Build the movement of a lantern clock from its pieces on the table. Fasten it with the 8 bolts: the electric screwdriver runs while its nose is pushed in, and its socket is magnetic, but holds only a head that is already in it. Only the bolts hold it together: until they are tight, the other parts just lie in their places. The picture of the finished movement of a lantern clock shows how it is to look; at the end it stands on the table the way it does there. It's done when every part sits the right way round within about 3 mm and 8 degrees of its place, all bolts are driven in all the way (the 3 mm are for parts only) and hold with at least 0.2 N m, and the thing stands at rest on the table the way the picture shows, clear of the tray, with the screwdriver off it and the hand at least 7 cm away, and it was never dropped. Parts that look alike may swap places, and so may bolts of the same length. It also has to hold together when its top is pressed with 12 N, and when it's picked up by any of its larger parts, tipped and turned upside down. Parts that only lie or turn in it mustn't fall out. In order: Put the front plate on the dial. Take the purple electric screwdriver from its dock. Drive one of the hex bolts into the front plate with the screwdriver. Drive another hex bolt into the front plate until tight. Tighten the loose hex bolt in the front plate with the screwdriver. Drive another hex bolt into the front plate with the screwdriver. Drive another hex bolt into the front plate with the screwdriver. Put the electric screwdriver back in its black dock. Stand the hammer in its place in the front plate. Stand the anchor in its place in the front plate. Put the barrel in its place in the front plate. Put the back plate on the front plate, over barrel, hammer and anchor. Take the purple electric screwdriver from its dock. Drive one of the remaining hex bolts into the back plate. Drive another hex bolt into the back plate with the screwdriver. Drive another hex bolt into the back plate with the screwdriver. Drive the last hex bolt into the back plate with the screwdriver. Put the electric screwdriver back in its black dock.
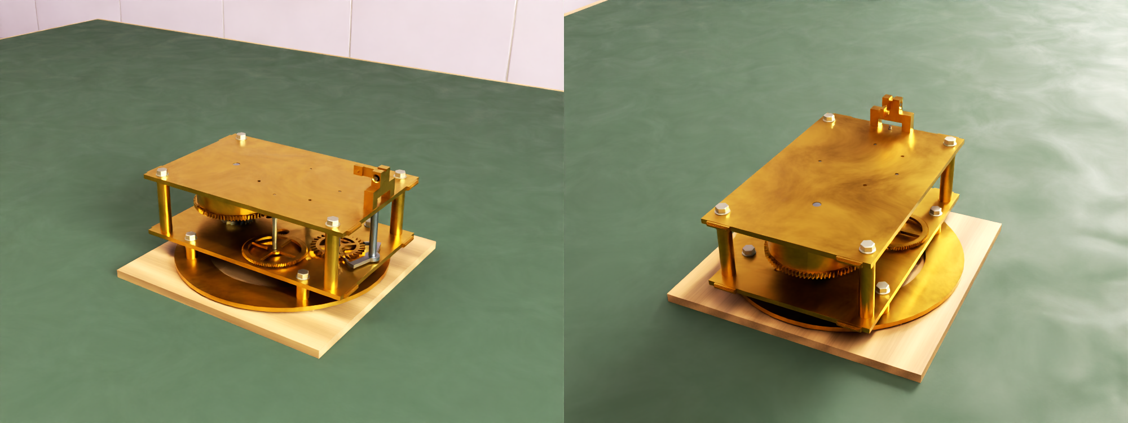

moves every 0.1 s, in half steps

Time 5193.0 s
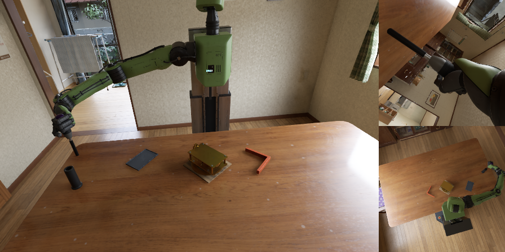C530 R367590404477504403597503477000t535564603i520537568m505536567r490533561e404565507

R491496515i500509489 B513502501
R491496515500502500500
R493496512
R494496510
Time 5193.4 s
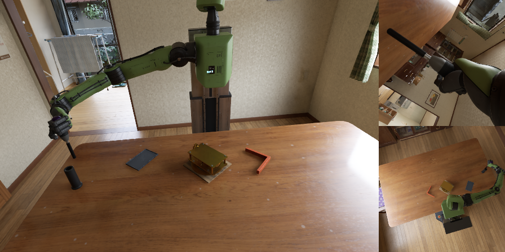C530 R365590403477504403597503477000t535564603i520537568m505536567r490533561e404565503

R497498503
hold
R502498500i501509490r499511492
hold
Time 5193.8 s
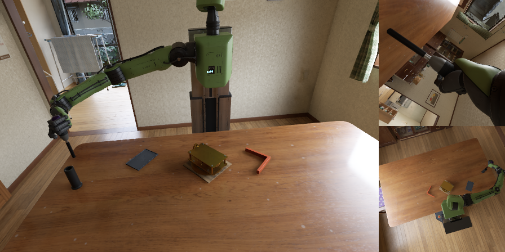C530 R364590403476504403597503476000t535564603i520537568m505536567r490533561e404565503

R504498499
Rm500511492
hold
B500500500
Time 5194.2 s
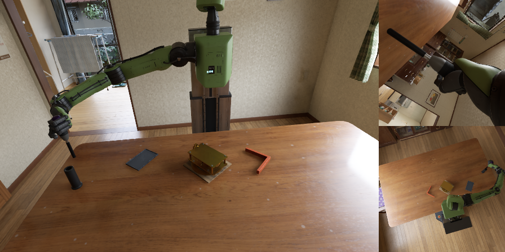C530 R365590403476504403597503476000t535564603i520537568m505536567r491534561e404565503

hold
hold
Ri502509489
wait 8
Ri501509490
hold
hold
hold
hold
hold
hold
hold
Ri500509489
hold
hold
hold
hold
Ri501509489
hold
hold
hold
hold
Rr499510492
hold
hold
hold
hold
hold
Ri502509489
R500496500
R493492498502504500500
R485488491502510500500
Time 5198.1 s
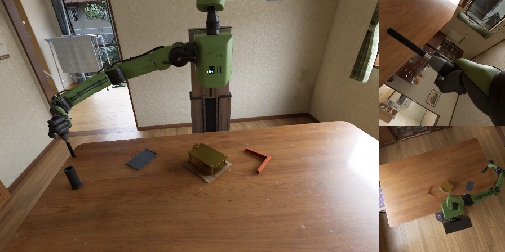C530 R364590403475504403597503475000t535564603i520537568m505536567r491533561e404565503

R477484483502516500500
R472480480500520500500
R470478481500520500500
R473482484500518500500i501509489
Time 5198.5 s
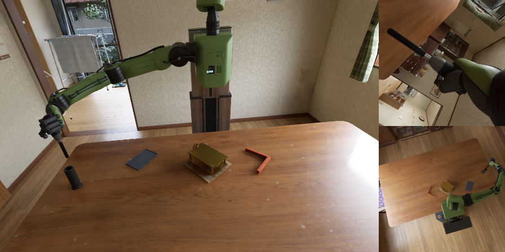C530 R358586400463504407593503463000t535564603i520537568m505536567r491533561e403564502

R481486490500514500500
R488492495502508500500
R495494497502504500500
hold
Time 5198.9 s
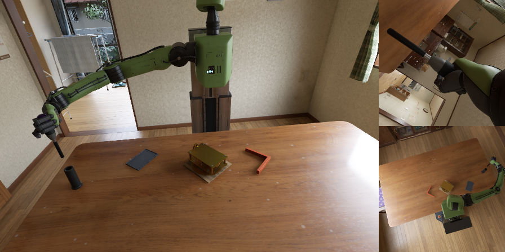C530 R354585398457504410590503457000t535564603i520537568m505536567r491534561e403563502

hold
Rm500511493
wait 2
Ri500509489
hold
R500502502
R500516502m500511492
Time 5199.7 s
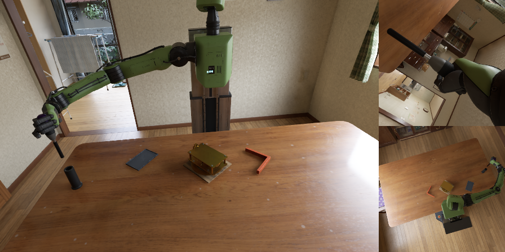C530 R354585398457504410590503457000t535564603i520537568m506536568r491534561e403563502

R502532500
R502542500
R500540500i501509489e500542500
R500532500
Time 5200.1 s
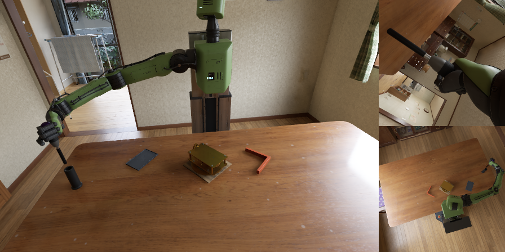C530 R354594398457504410590503457000t535564603i520537568m506536567r491534561e403571502

R502516500
hold
R502496501
hold
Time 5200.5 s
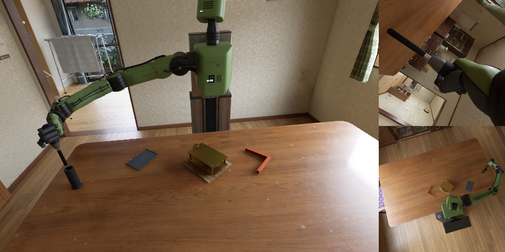C530 R354595398457504410590503457000t535564603i520537568m506536567r491534561e403574502

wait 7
Ri502509489
hold
hold
hold
hold
hold
Ri501509489
hold
hold
Rm499511492
hold
hold
hold
hold
Ri501509489
Rm500511492
hold
hold
hold
hold
Ri500509489r498510492
hold
hold
hold
hold
hold
Ri501509489
hold
hold
hold
hold
Rr499511493
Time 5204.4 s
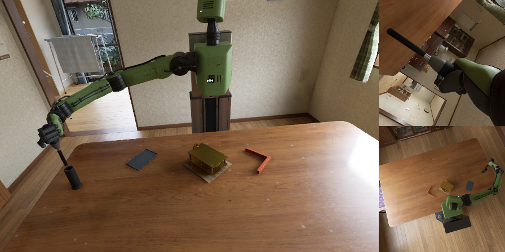C530 R354596398457504410590503457000t535564603i520537568m505536567r490533561e403574502

hold
Ri502509490
Rr499510492
hold
hold
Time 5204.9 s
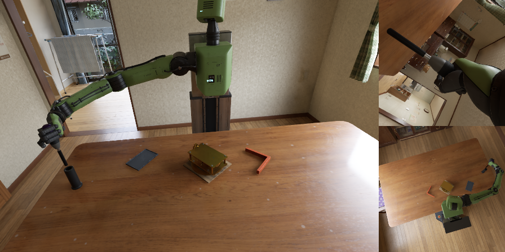C530 R354596398457504410590503457000t535564603i520537568m506536567r491534561e403574502

Rm501511492
Ri501509489
hold
Rm500511492
hold
hold
hold
Rm499511492
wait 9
Ri500509489
hold
hold
Ri501509489
Rm500511492r499510491
hold
hold
hold
hold
hold
hold
Rr499510492
hold
hold
hold
hold
hold
hold
Ri502509489
hold
hold
hold
Ri501509489m500511492
hold
hold
hold
hold
R500500502
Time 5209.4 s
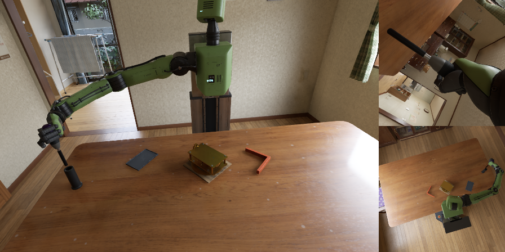C530 R354596398457504410590503457000t535564603i520537568m506536567r491533561e403574502

R499502504
R498508509
R495512512
R493516514
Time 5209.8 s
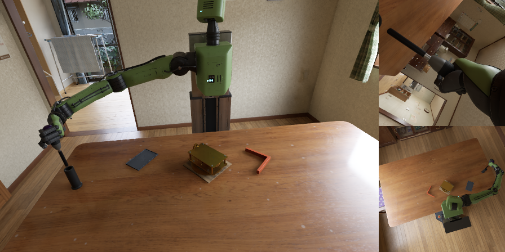C530 R353598400457504410590503457000t535564603i520537568m506536567r491533561e403575502

R492518517500502502500
R493520514
R496520507500502500500
R499522502500504500500i500509489
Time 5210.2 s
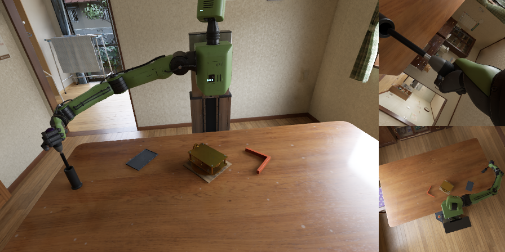C530 R352603402456503410590504456000t535564603i520537568m506536567r491533561e404578502

R498516500
R500510502502504500500
R502514501i501509489
R502510501
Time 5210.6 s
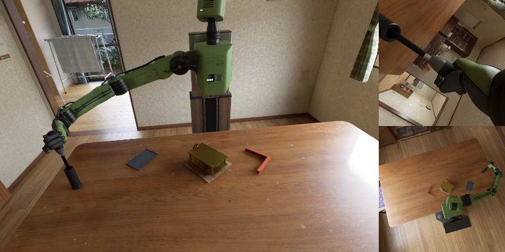C530 R352606402453503412588504454000t535564603i520537568m506536567r491533561e405580503

R500506500r498511493
R500502500
R500498500500502500500
hold
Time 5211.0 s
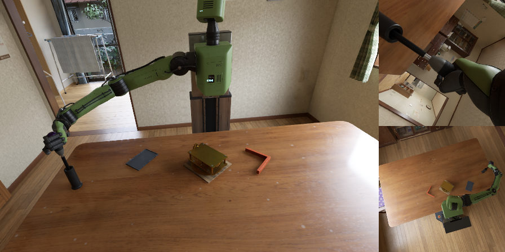C530 R351606402453503412588504453000t535564603i520537568m506536567r490534561e405581503

R502498501r499510492
hold
hold
hold
hold
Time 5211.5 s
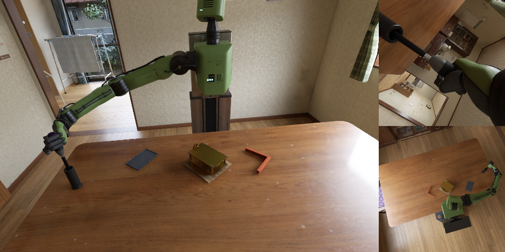C530 R351607402453503412588504453000t535564603i520537568m506536567r490534561e405581503

R502498501
R502508500
R500524500e500526500
R500540500e500544500
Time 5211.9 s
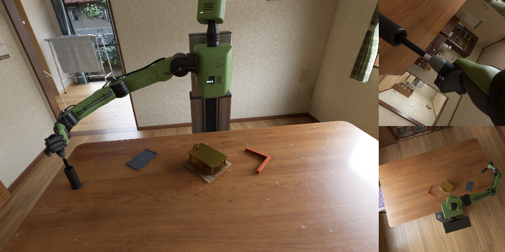C530 R352610403453503412588504453000t535564603i520537568m506536567r490534561e405583503

R500550500e498552500
R502554500e500556500
R502550500e498554500
R500540500e498546500
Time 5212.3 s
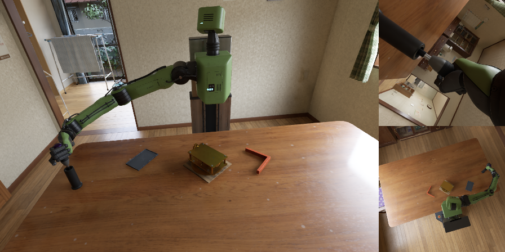C530 R352622402452503412588504452000t535564603i520537568m506536567r490534561e405594503

R500526500
hold
Ri502509489
hold
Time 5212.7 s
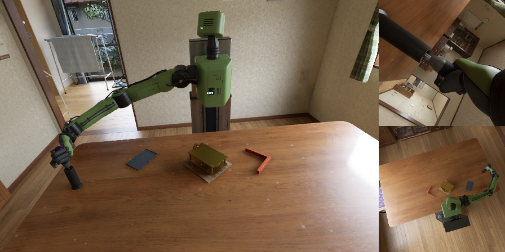C530 R352624402453503412588504453000t535564603i520537568m506536567r491534561e405598503

R502500501
Ri501509489
Rr499510491
hold
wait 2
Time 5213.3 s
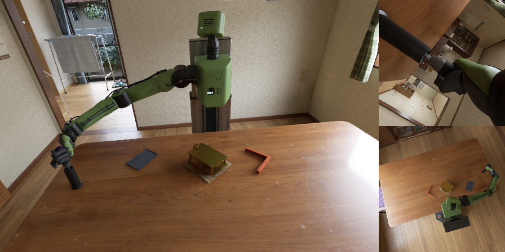C530 R352624402453503412588504453000t535564603i520537568m505536567r491533561e405598503

hold
hold
Rr499510492
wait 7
Rm499511493
hold
hold
hold
hold
Rm500511492
Ri500509489
hold
hold
Ri501509489
Rr498510493
hold
hold
hold
hold
hold
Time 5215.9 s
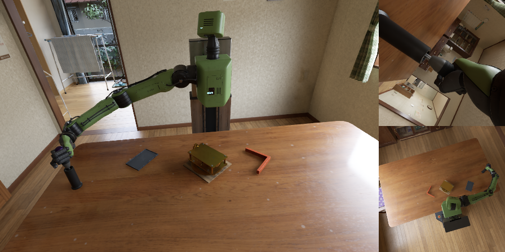C530 R352624402453503412588504453000t535564603i520537568m505536567r490534561e405598503

R500502500r499510492
R500510500
R500514500
R502514500
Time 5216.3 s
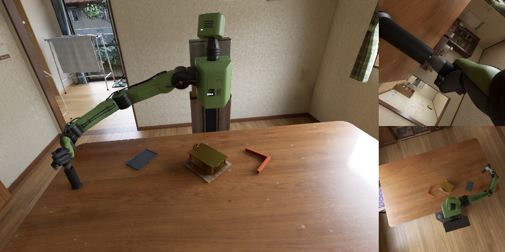C530 R352627402453503412588504453000t535564603i520537568m505536567r490534561e405600503

R502514501
R502510501r499510492e498514500
hold
R500502500i502509489
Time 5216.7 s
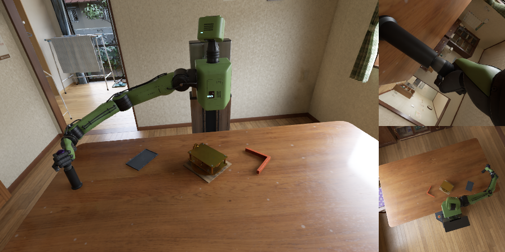C530 R352629403453503412588504453000t535564603i520537568m505536567r490534561e405603503

R502498500
hold
Rm501511492
Ri501509489
hold
Rm500511492
hold
hold
hold
hold
Rr499510491
Rm499511492
hold
hold
hold
hold
Rr499510492
hold
Rm500511492
hold
hold
hold
hold
hold
hold
hold
hold
hold
hold
hold
Ri500509489
hold
hold
Ri501509489
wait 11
Rr498510492
Ri502509489
hold
hold
hold
Ri501509489
hold
Rm501511493
hold
Rr499511492
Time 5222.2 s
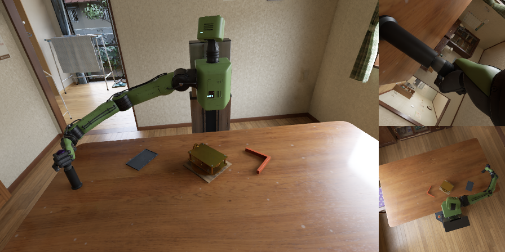C530 R352629403453503412588504453000t535564603i520537568m506536568r490534561e405603503

hold
Rm500511492
hold
hold
Rm499511492
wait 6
R500498500500500500500i500502498m500502498r500502499
Rt499498503i500499506m500502501
Rt499481515i500502530m500501514r500500507
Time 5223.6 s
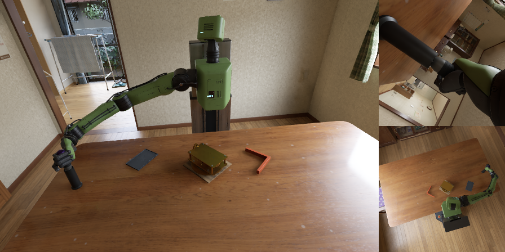C530 R352628403453502412588504453000t535563604i520537570m505536569r491533563e405603503

Rt492456523i502527553m499524545r499509536
Rt484438517i504560551m499552553r497541556
Rt485450508i503565527m499562541r494565550
Rt488465498i499544503m499543515r495564524
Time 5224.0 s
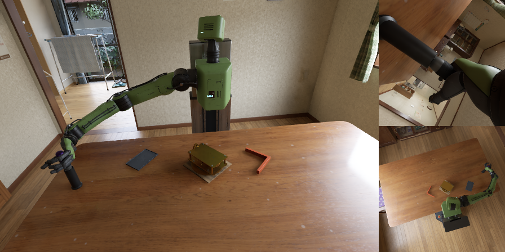C530 R352628403453503412588504453063t522506627i523588628m504579624r487566620e405603503

Rt493482496i498517496m500524501r501539502
Ri498506498m500513499r502516498
Rr502506499
hold
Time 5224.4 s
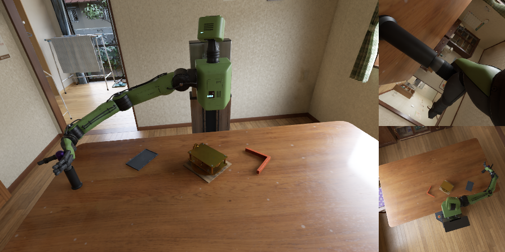C530 R352628403453503412588504453096t516488623i521603625m504605626r487606622e405603503

R500500500500500500500
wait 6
R500500502
R501500504498498499500
R502500508495496497500
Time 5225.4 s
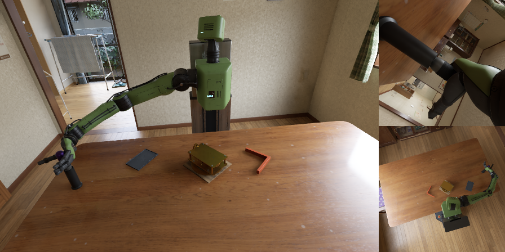C530 R352628403454502411589503454096t516488623i521604625m504606625r488607622e405603503

R504498515493492498500
R505498521493490498500
R508498525495488497500
R513498526498486499500
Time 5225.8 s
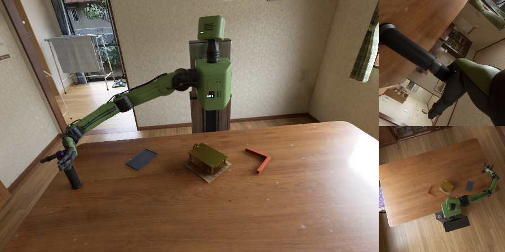C530 R353628407461500408592499461096t516488623i521604625m504606625r488607622e405604502

R516498531498484500500
R516498539500480500500
R516500547500478500500
R514500554500478500500
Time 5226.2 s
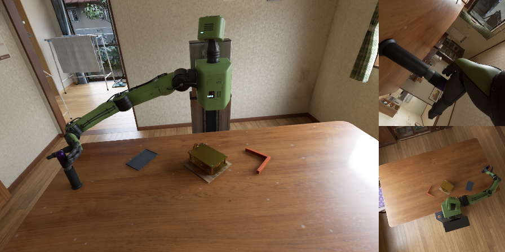C530 R357628416474499403597499474096t516488623i521604625m504607625r488607622e405604503

R514498561500480500500
R512500561500482500500
R509500560500484500500
R505502550500488500500
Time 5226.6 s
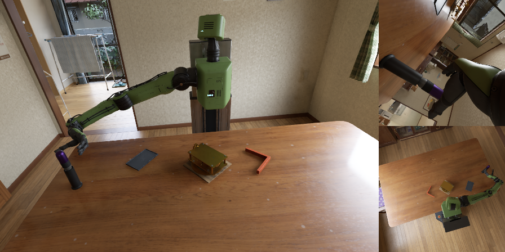C530 R359628428486499401599499486096t516488623i521604625m504607625r488607622e405602504

R499500535500492500500
R499498521
R500498508500498500500
hold
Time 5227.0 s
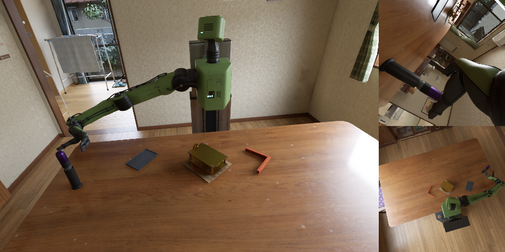C530 R359628432489499401599499489096t516488623i521604625m504607625r488607622e405603504

hold
hold
hold
hold
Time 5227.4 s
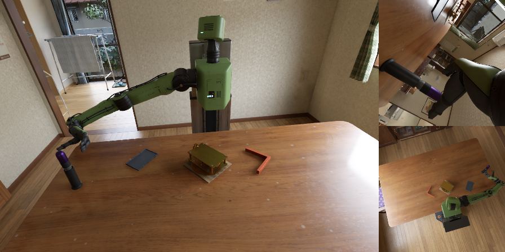C530 R359628432489499401599499489096t516488623i521604625m504607625r488607622e405603504

hold
hold
hold
hold
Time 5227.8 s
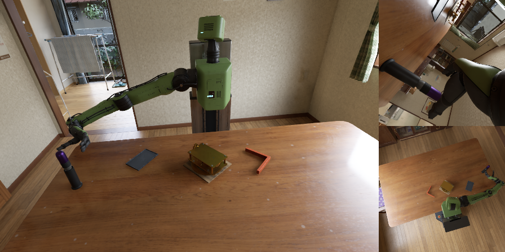C530 R359628432489499401599499489096t516488623i521604625m504607625r488607622e405603504

done
